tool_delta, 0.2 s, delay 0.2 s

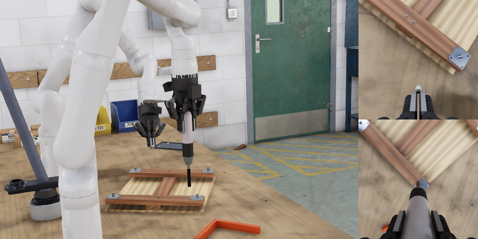R 5 319 1427, -1 100 4, 81 -1 59, 32. L -130 473 1840, 6 89 -45, -89 -17 -43, 2. Camera 584, -1 21 98, 100 5 0

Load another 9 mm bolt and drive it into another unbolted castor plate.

R581528489496520521468 L500500500500500500499
